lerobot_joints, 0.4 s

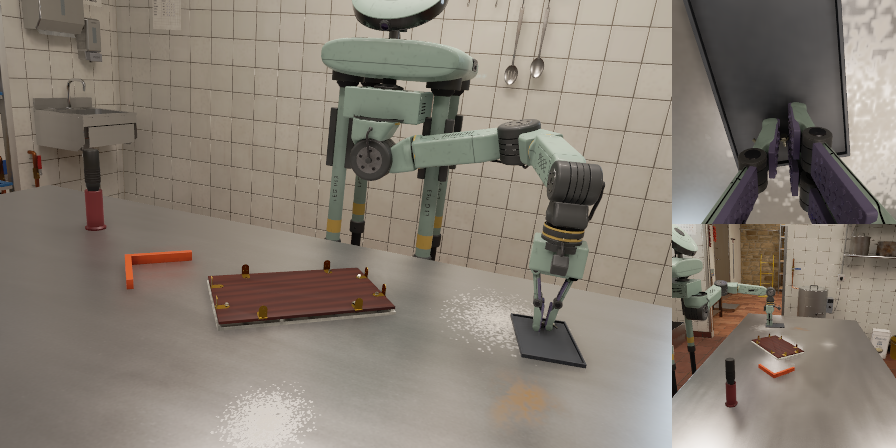R joints -89 104 97 82 75 85 11, 615 437 20, 0 0 -100, -5 -100 0, 6. Torso joints 544. Base. Camera 1493 331 403, -91 -30 -29, -34 94 8
{"j1.pos": -89.4, "j2.pos": 104.5, "j3.pos": 97.2, "j4.pos": 82.4, "j5.pos": 74.7, "j6.pos": 85.0, "j7.pos": 11.3, "grip.pos": 5, "t1.pos": 544.2, "forward.pos": 0.0, "left.pos": 0.0, "turn_left.pos": 0.0}

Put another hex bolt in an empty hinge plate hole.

{"j1.pos": -89.4, "j2.pos": 106.2, "j3.pos": 95.6, "j4.pos": 82.5, "j5.pos": 73.2, "j6.pos": 86.8, "j7.pos": 12.1, "grip.pos": 4, "t1.pos": 544.2, "forward.pos": -0.1, "left.pos": 0.0, "turn_left.pos": 0.0}
